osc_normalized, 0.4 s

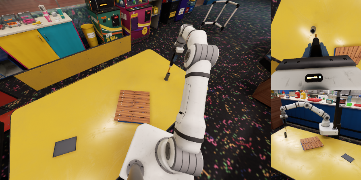R 752 124 291, 0 1 -100, -95 -31 0, 29. Base. Head 22 55. Camera -9 178 785, 53 22 -82, 38 -92 0

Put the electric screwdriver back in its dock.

[0.107, -0.047, -0.090, 0.000, 0.000, 0.000, 1.00, 0.000, 0.000, 0.001, 0.000, 0.000]
